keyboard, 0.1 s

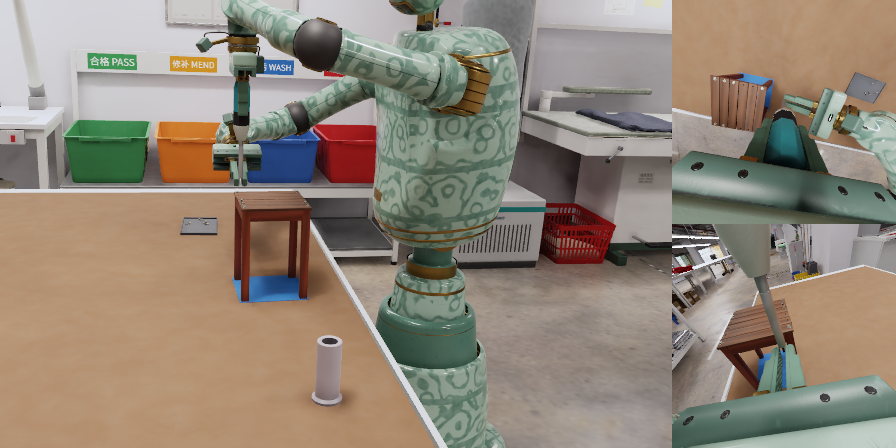R -196 377 1592, 20 34 -92, -98 0 -21, 7. L -193 217 1579, 0 100 0, -22 0 97, 34. Base. Camera 588, 1 28 96, 100 -5 0

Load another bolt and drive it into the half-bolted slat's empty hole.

R> z2 L> x34
